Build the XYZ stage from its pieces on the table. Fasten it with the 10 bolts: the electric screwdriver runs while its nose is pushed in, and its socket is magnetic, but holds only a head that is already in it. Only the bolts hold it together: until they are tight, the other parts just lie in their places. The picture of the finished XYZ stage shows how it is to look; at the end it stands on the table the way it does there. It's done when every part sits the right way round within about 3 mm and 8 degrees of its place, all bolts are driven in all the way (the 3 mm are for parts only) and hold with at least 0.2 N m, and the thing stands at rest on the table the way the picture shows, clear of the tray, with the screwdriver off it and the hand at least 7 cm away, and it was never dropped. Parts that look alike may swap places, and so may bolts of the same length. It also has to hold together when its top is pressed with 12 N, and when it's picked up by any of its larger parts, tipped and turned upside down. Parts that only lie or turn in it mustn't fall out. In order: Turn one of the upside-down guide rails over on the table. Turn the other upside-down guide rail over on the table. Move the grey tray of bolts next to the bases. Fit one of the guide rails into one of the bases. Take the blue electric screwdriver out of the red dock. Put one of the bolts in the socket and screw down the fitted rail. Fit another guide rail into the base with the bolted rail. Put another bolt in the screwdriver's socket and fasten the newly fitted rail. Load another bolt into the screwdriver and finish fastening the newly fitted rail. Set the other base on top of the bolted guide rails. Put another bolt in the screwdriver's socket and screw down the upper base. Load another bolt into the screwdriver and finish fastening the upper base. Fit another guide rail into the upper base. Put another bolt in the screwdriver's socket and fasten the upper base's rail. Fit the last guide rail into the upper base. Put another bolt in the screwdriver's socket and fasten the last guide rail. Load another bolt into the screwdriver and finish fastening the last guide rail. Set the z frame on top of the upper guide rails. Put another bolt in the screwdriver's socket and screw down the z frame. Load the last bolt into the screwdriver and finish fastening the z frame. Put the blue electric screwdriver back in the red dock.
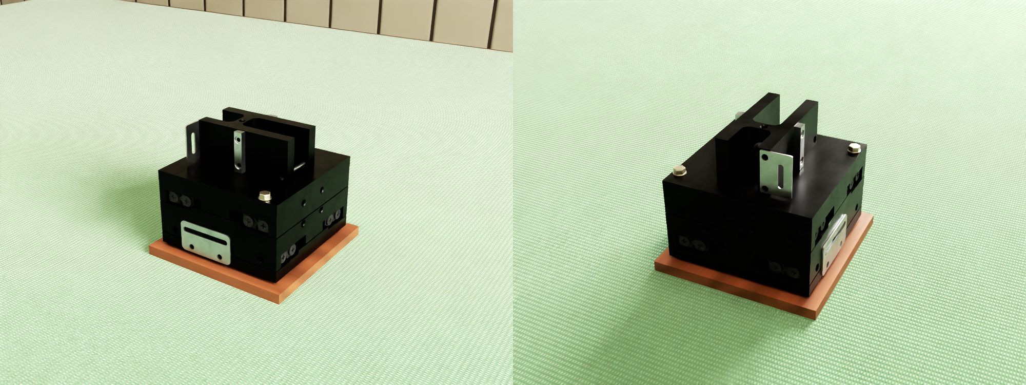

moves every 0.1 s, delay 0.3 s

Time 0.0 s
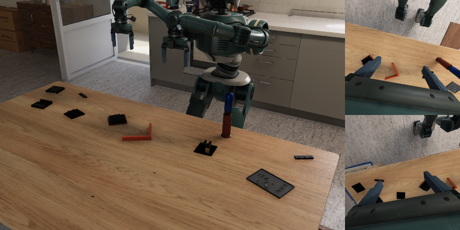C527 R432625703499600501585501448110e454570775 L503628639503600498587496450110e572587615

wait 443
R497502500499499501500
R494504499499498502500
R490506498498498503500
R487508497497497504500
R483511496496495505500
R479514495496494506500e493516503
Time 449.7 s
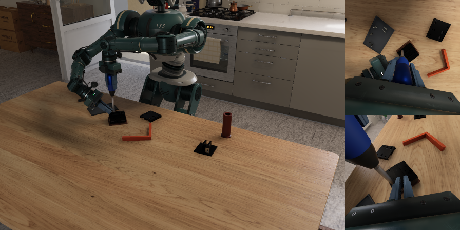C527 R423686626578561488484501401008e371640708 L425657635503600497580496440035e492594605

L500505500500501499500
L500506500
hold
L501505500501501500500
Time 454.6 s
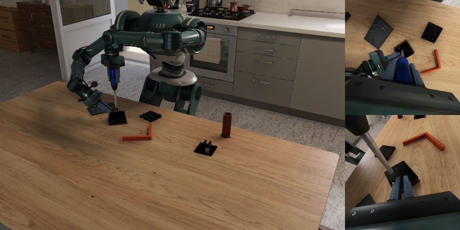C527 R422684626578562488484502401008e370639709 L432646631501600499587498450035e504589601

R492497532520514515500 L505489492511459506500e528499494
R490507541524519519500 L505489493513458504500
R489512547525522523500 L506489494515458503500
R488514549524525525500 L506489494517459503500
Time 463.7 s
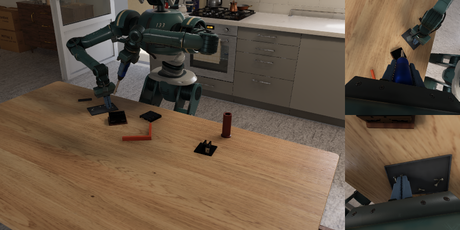C527 R411698664511599506414512451003e361627720 L440631621463588530543488590035e536590596

hold
R500500500500500501495
hold
R500500500500500500500
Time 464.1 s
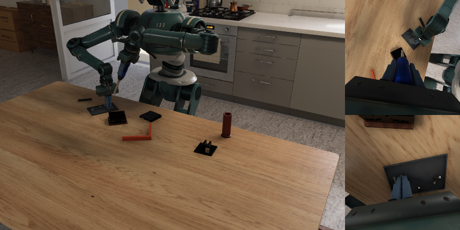C527 R411698664502600500413502451003e362627719 L440631621463588530543488590035e536590596

hold
hold
hold
hold
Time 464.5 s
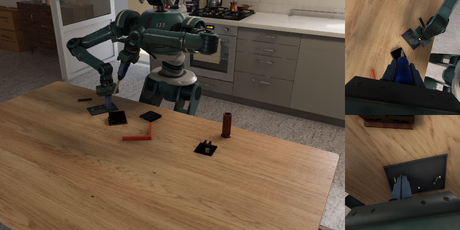C527 R411698664501600500413501451001e362627719 L440631621463588530543488590035e536590596

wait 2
R500497500 L498501502
R500493500 L494504504
R499487497498497496500 L488511509
R499483491495494490500 L481519514
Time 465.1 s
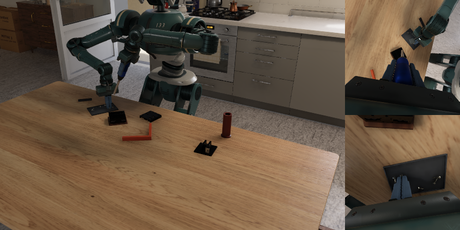C527 R411698664501600500413501451002e362627719 L440631621463588530543488590035e536590596

R499484483491489482500 L477523517
R498488476486484475500 L477523518
R498490472481482471500 L481519515
R498489470477482470500 L487513511
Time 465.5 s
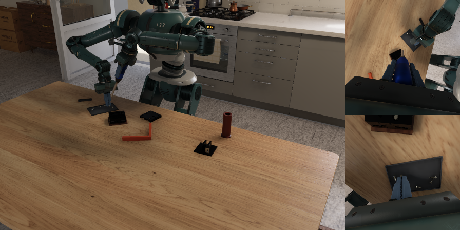C527 R411692661511599496416507446002e360624724 L434638626463588530543488589035e528593596

R498488470475484472500 L493507505
R497488471474486473500
R497490476477489478500
R498493484483492485500
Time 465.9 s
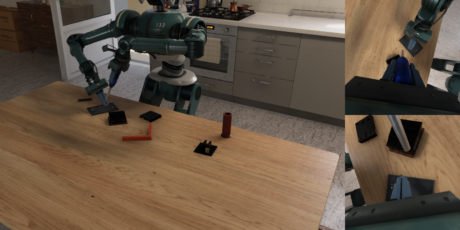C527 R410688649553582478440519423002e360627733 L427645632463588530543488589035e521595596

R499495491490496492500
hold
hold
hold
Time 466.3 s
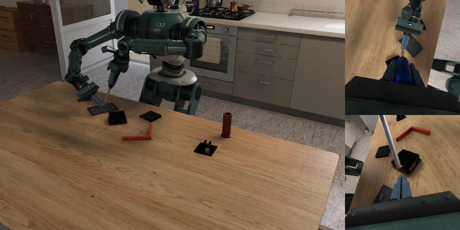C527 R410683640576556468456509411002e363634732 L426646631463588530543488590035e520595596

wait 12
L499500500
L496504501
L494507501
L495506501
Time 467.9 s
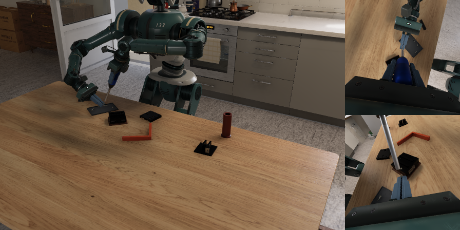C527 R410683639577555467456509411002e363634732 L426646631463588530543488590035e520595596

L497504501
L498503501
L499502501499502501500
L499501501494512504500
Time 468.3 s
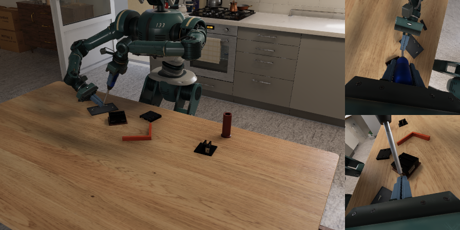C527 R410683639577555467456509411002e363634732 L424648632463588530543488589035e518597596

L499500502490523507500
L499500501488529509500
L500500501487530510500e500501500
L501500500487530510500
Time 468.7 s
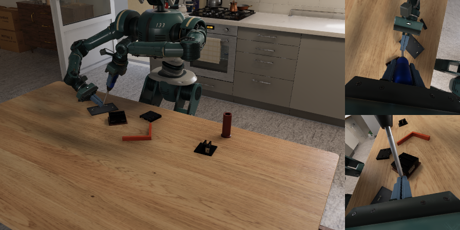C527 R410683639577555467456509411002e363634733 L424649632463588529553494584035e517598596

L501500500487530509500
L500500499487530509500
L499499499487530509500
R500499500 L499499500487530509500
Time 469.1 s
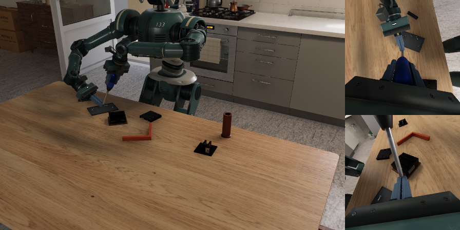C527 R410683639577555467456509411001e363634732 L424649632464589528581515557035e518598596

L500499501487529510500
L500500501487529510500
L500500501487530510500
L500501501487530509500
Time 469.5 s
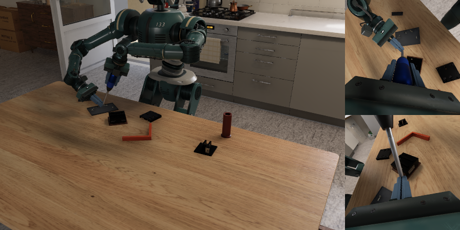C527 R409683639577555467456509411001e363634732 L424650632465590526594534507035e517600596

L500501500488528509500
L500501500493518506500
R501499500499500499500
L499500501
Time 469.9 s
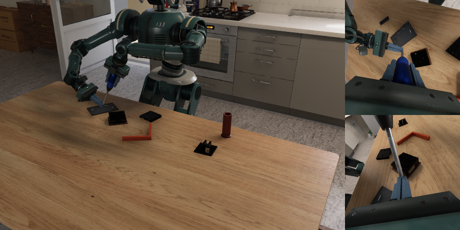C527 R409683639577555467456509411002e363634732 L424650632464590525581543461035e518602596

L499500501500500500500
hold
hold
hold
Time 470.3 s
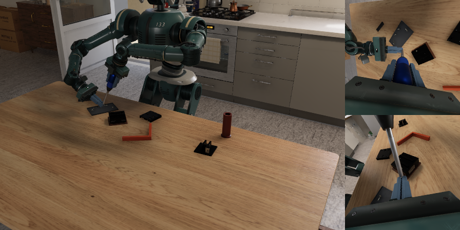C527 R410683640577554467456508411001e363634733 L424650632464590525575544451035e518602596

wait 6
R501499500 L500499500
R501500501500499500515
R500500501500500500508
R500500500500500500500
L500499501
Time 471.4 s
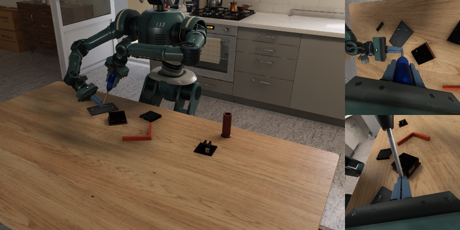C527 R410683640577554467456508410002e363634733 L425650632464590525575544451035e518602596

hold
hold
hold
hold
hold
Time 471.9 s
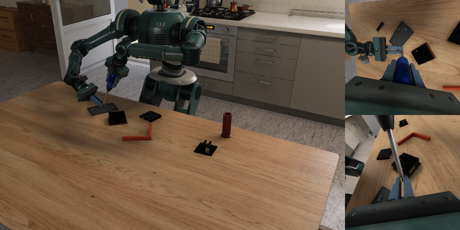C527 R410683639577554467456508410009e363634733 L424650632464590525575544451035e518602596

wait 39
L500498500
R498499501 L501496499
R498497501 L503493497499500499500
R500496499 L505492493496500495500
R507496495499499499500 L506492489493500490500e488479503
R518498487497499498500e502507489 L505496484488500482500
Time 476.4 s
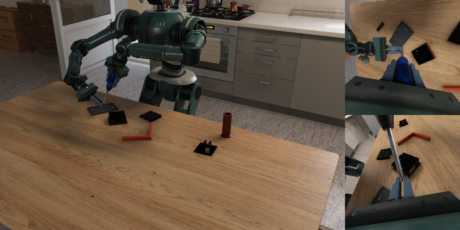C527 R409683640577554467456508410009e363634733 L425649632464590525575544451035e518602596

R528499481496499498500 L505500480484499478500
R534499477495499498500 L504502482485499479500
R536502478495499498500 L504506486489500484500
R532503481496499498500 L502505492493500491500
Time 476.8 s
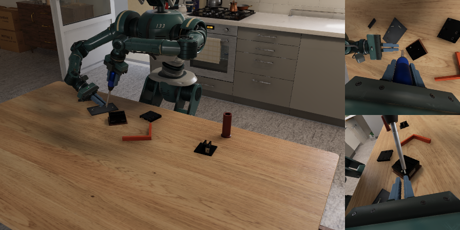C527 R414681636579552467457507410009e364636728 L427647626482598512582521446035e508591599

R525505486497499499500 L501504496497500496500
R514506492 L500502499
R506505496499500500500
hold
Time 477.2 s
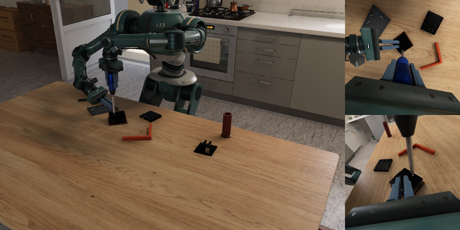C527 R428682627581548465459502409009e368641720 L428650621502600498584497446035e501589602

hold
R500500500
hold
hold
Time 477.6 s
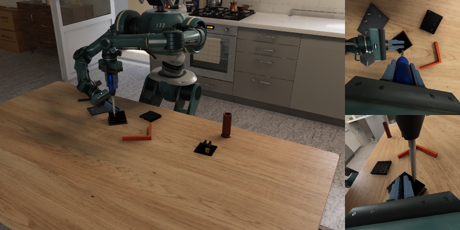C527 R431684626581547465459501409009e369642719 L428650621503600498584497445035e500589602

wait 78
R500502500 L500501500
R500505500 L500503500
R501506500 L500504499
R501504499500500499500 L500503499
R500502499 L500503500
R500502500 L500503501
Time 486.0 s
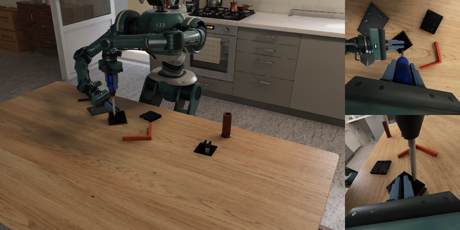C527 R431685626581547465459501409009e370643719 L428651621503600498584497445035e500590602

hold
L500501500
hold
R499502500 L500502500
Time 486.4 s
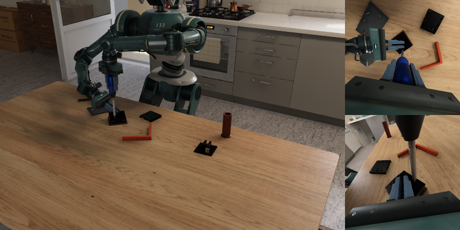C527 R431686626581546465459501409008e370644719 L428653621503600498584497445035e500590601

hold
L500503500
R500502500
hold
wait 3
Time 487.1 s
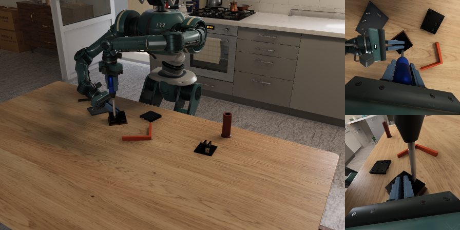C527 R431686626581546465460501409008e370644719 L428653621503600498584497445035e500590601

L500501499
L501500499
L501499499
hold
L500500500
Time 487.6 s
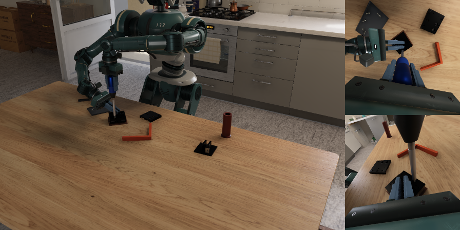C527 R431686626581546465459501409008e370644719 L428653621503600498584497445035e500590601

L500501500
L500501500
hold
L500500500
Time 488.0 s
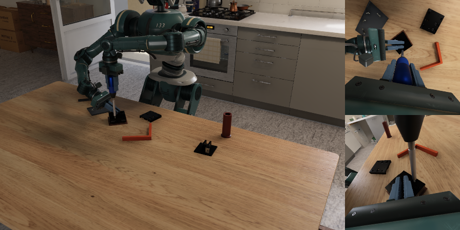C527 R431686626581546465460501409008e370644719 L429653620503600498584497445035e500590601

hold
hold
hold
hold
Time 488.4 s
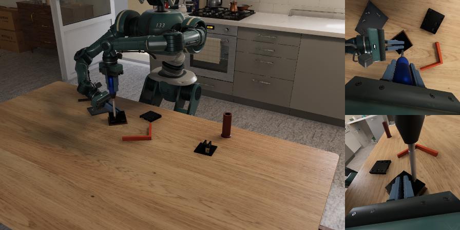C527 R431686626581546465460501409008e370644719 L429654620503600498584497445035e500591601

hold
L500502500
L500505500500501500500
L500506500
L500506500
L500507500
L500506500500501500500
